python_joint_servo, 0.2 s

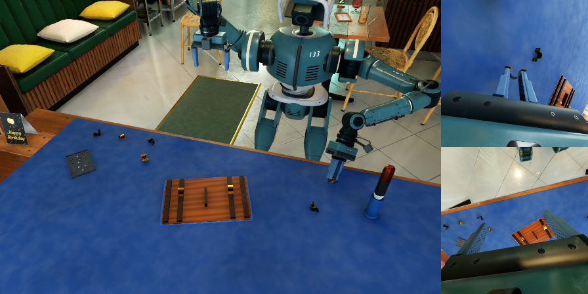R joints -16 136 41 95 -44 100 -148, 383 -292 1117, 0 0 -100, 0 100 0, 110. L joints 88 58 -98 115 -126 56 114, 532 209 819, 59 -15 -79, 53 -66 53, 19. Torso joints 263. Base. Camera 1434 112 1663, -72 -26 -64, -32 95 -3
right.servo_j([-0.272, 2.372, 0.712, 1.652, -0.768, 1.750, -2.580])
right.gripper.move(0.110)
left.servo_j([1.542, 1.005, -1.718, 2.002, -2.194, 0.982, 1.993])
left.gripper.move(0.019)
torso.move(0.263)
base.move(0.000, 0.000, 0.000)

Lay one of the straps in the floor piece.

right.servo_j([-0.272, 2.377, 0.715, 1.639, -0.764, 1.758, -2.584])
left.servo_j([1.530, 0.882, -1.674, 1.895, -2.080, 0.942, 2.159])
left.gripper.move(0.015)
torso.move(0.259)
